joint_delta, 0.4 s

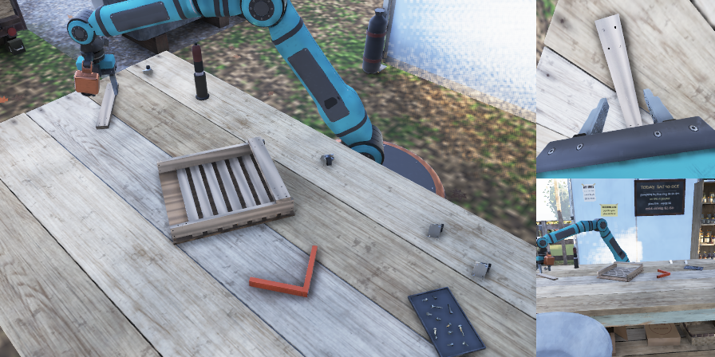R joints 53 28 77 0 75 -102, 587 -689 56, 0 0 -100, -76 64 0, 62. Base. Camera 1161 638 889, -52 -52 -68, -70 72 -1

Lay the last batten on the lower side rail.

R497502513502485501500 B500500500
